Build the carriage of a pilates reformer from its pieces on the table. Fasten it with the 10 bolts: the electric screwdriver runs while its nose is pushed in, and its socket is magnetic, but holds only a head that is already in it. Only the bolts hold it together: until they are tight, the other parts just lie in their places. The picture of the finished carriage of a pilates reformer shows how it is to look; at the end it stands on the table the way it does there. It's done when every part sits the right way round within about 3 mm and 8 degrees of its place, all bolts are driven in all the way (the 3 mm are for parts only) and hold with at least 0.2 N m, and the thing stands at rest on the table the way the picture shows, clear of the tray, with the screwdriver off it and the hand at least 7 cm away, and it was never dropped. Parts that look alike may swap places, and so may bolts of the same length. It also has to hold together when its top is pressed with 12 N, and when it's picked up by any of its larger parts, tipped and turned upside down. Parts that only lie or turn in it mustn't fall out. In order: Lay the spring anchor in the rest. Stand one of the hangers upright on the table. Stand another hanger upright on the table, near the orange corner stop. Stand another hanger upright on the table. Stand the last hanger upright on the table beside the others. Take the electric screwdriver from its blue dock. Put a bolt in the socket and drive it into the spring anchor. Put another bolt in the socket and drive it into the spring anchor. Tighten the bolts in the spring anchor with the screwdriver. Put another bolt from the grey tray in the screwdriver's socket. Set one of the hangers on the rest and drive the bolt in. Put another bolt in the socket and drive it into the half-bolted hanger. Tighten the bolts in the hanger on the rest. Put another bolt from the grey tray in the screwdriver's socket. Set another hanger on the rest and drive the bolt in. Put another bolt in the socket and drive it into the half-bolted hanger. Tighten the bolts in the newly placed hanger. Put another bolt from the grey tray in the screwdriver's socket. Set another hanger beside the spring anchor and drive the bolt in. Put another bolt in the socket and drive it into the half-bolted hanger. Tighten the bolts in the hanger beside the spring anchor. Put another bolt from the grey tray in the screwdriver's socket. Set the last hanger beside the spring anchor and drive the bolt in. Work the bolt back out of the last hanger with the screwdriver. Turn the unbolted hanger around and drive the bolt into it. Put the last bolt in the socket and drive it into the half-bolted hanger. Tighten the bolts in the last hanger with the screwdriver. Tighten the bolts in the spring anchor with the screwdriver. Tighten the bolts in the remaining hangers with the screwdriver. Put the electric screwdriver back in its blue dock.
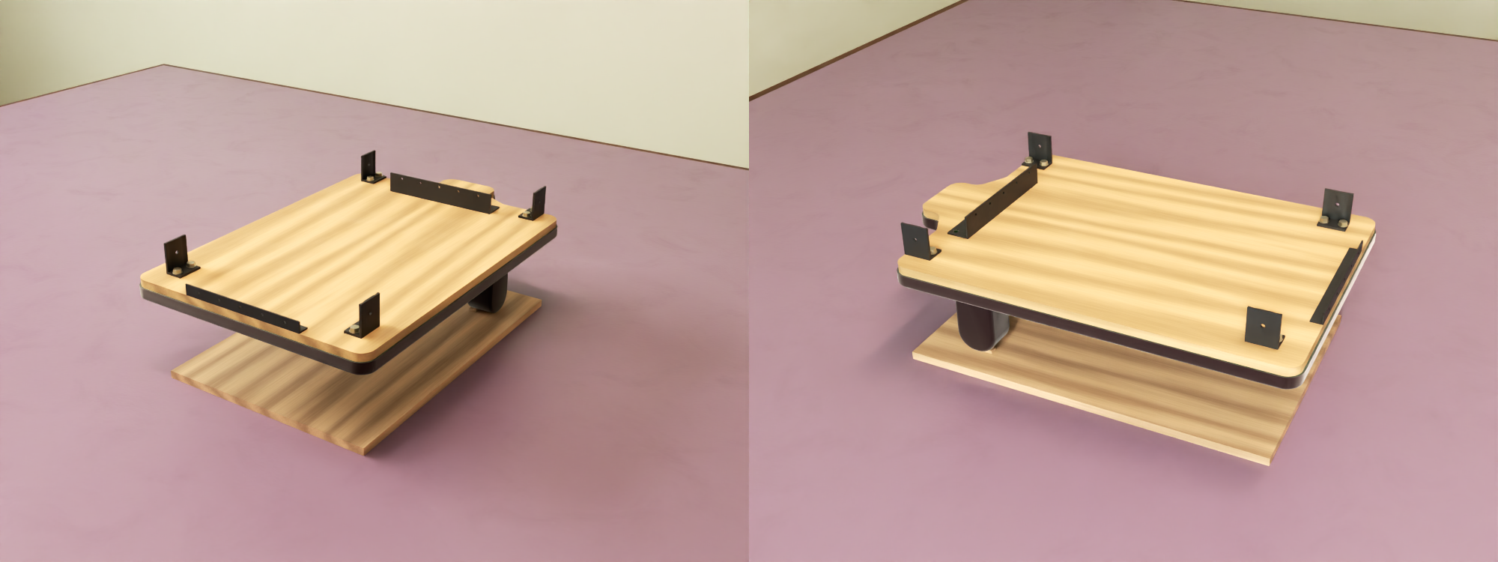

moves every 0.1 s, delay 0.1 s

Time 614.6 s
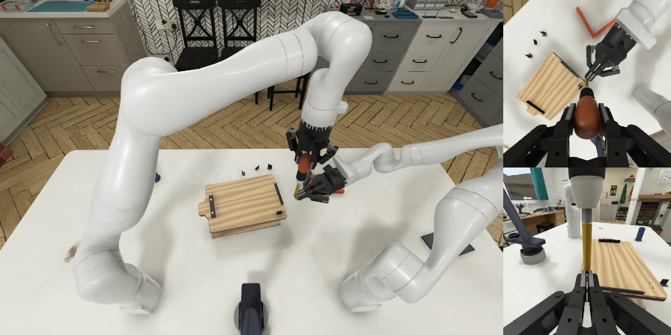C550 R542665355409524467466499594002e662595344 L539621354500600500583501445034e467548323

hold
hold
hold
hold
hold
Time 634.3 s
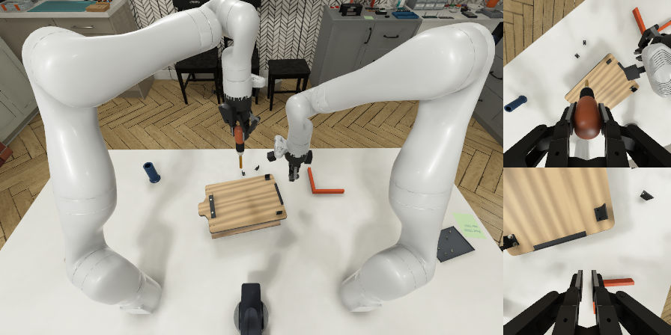C550 R542671379503600499509500600013e570538329 L495624386499600501585501447034e441540327

R549507482500518500500 L547512500
R550507483500518500496 L538514499
R549507482500517500500 L521516500
R549506482500518500500 L507514501
R549506483500518500500 L500508501
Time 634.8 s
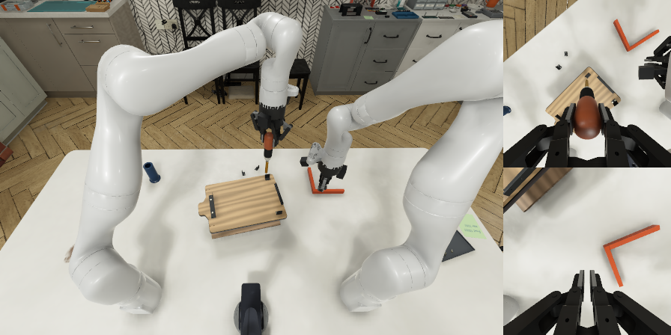C550 R569675369502600499541500591009e579534321 L516631385499600501584501446034e456548334

R550506484500518500500
R551506483500517500500
R551505482500517500500
R550506481500518500500
R550507482500518499500
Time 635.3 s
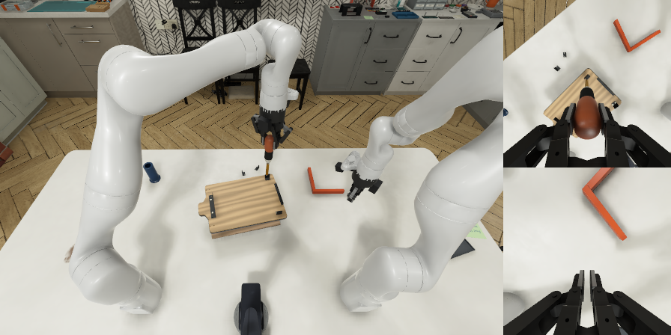C550 R594678361501600498566501575008e588533317 L516633385500600501585500447034e456548335

R551507483500518499500e515503504
R551506483500518500500
R550506483500518500500
R550506483500517500500
R550506483500517499500
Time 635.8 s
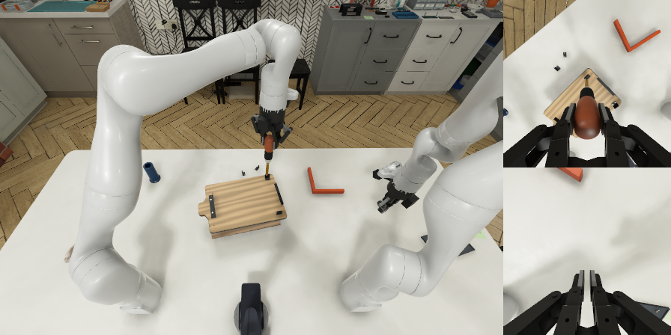C550 R623681350500600498589501546008e598535319 L516633385500600501585500447034e456548335

R550506482500518499500
R550506482500518500500
R550506482501518500500
R550507483500518500500
R549507483500518500500
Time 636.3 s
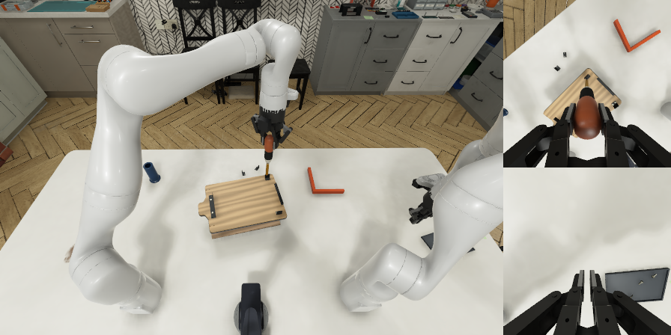C550 R650685341500600499599501515008e613539321 L516633385500600501585500447034e456548334

R549507483500517500500e529514506
R548508482500517500500
R546511484500516500500
R538514486500514499500
R522516492500508499500
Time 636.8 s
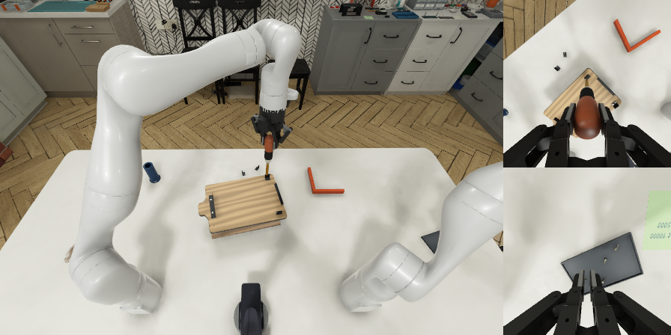C550 R676689331498600499599501483008e630547324 L516633385500600501585500447034e456548335

R507515497
R501509500
hold
R499500501
hold
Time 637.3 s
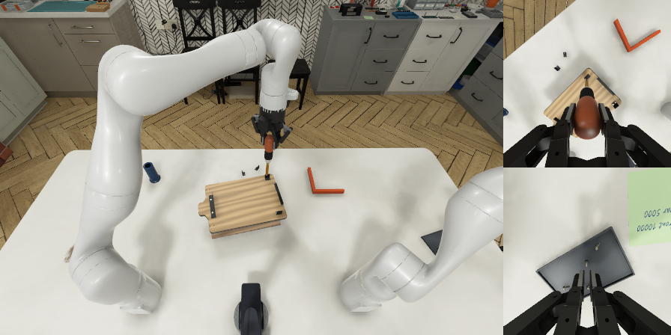C550 R682695329499600499597501476008e637551325 L516633385500600501585501447034e456548335

hold
hold
hold
hold
hold
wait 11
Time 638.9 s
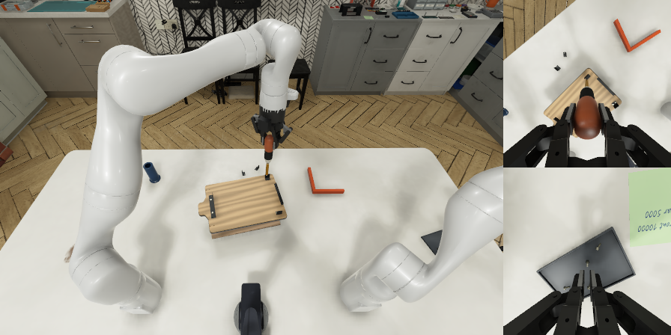C550 R681695329499600499597500476008e636551325 L516633385500600501585500447034e456548335

hold
hold
hold
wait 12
R500504500 L500503500
R501510500 L500509500
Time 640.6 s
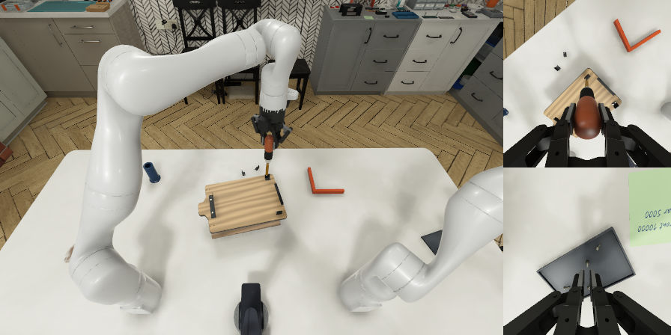C550 R681695329499600499597500476008e636551325 L516633385500600501585500447034e456548335

R500512499 L500511501
R500508499 L500509502
R500504500 L500506501
R501503500 L500506501
R500503500 L500504501
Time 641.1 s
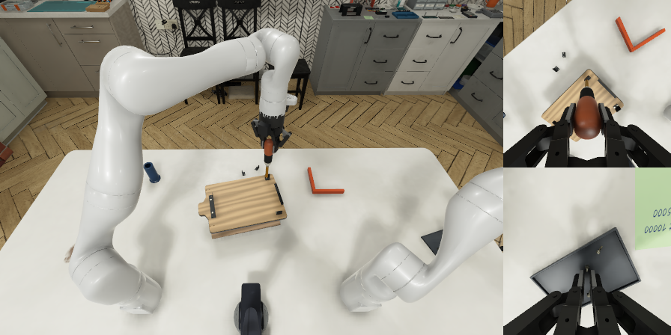C550 R681699329499600499597501476008e639553326 L516638386500600501585500447034e456549335

R500503500 L500502501
hold
R500501500 L501500500
L500500500
L499500500
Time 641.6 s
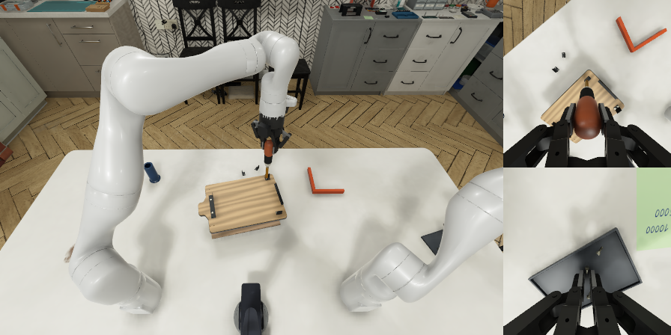C550 R681700329499600499597500476008e640554326 L516639386500600501585500447034e456549336

L498500500
hold
hold
L500501500
L501501500
hold
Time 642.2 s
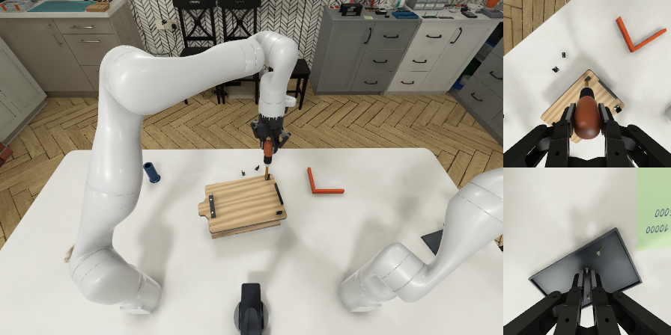C550 R681700329499600499597501476008e640554326 L516639386501600501585500447034e456549336

hold
L500502499
hold
hold
hold
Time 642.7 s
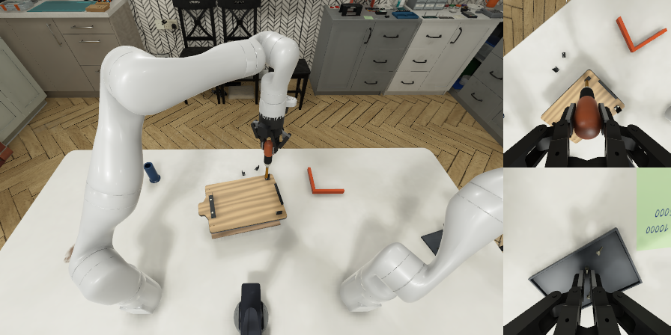C550 R681700329499600499597501476008e640554326 L516639386500600501585501447034e456549335

hold
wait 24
L500502500
hold
hold
hold
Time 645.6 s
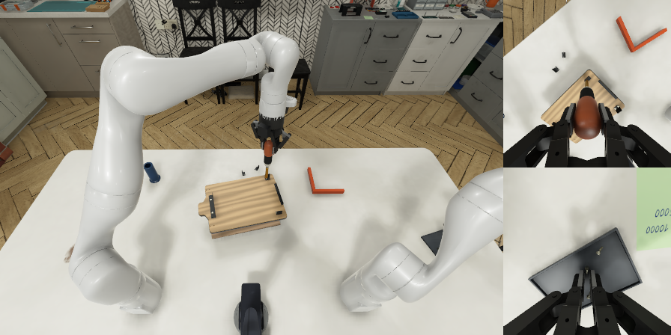C550 R681700329499600499597501476008e640554326 L516640386500600501585501447034e456549336

hold
hold
hold
hold
hold
